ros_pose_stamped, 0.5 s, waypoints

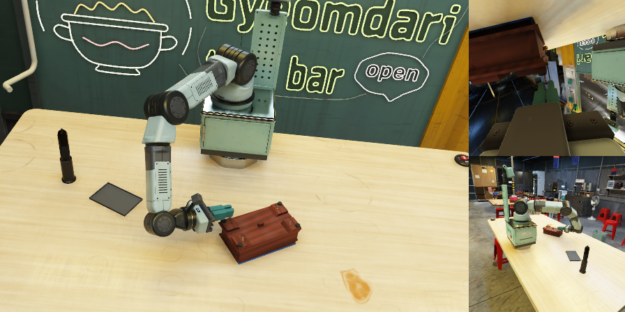R 437 -7 873, -50 85 -16, -86 -51 0, 6. Camera 1511 -35 1917, -79 2 -61, -4 99 9
pose: {position: {x: 0.4368, y: -0.0065, z: 0.8729}, orientation: {x: -0.661, y: 0.378, z: 0.563, w: 0.321}}
gripper: {position: 0.0062}

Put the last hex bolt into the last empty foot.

pose: {position: {x: 0.4482, y: -0.0014, z: 0.8688}, orientation: {x: -0.661, y: 0.378, z: 0.563, w: 0.321}}
gripper: {position: 0.0003}
